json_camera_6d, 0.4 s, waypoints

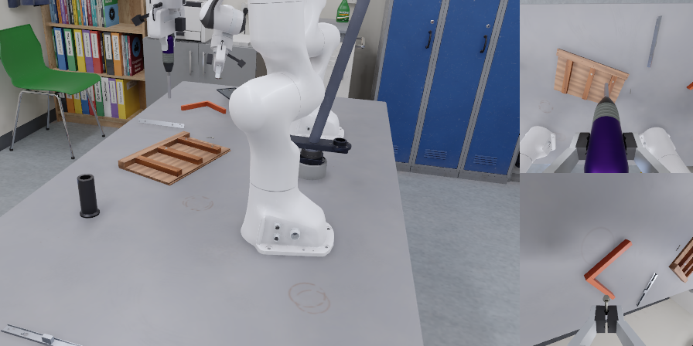R -175 -403 1964, -13 99 -2, 13 0 -99, 2. L -278 -389 1439, -4 90 43, 19 -41 89, 35. Camera 632, 5 -90 -44
{"right": {"position": [-0.175, -0.403, 1.964], "rotation": [0.983, 0.133, 0.125, 0.127, -0.005, -0.992], "gripper": 0.002}, "left": {"position": [-0.278, -0.389, 1.439], "rotation": [-0.981, -0.118, 0.156, 0.191, -0.412, 0.891], "gripper": 0.035}}

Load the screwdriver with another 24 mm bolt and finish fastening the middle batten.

{"right": {"position": [-0.199, -0.368, 1.877], "rotation": [0.955, 0.080, -0.285, -0.248, -0.311, -0.918], "gripper": 0.003}, "left": {"position": [-0.286, -0.400, 1.448], "rotation": [-0.981, -0.114, 0.160, 0.193, -0.419, 0.887], "gripper": 0.000}}
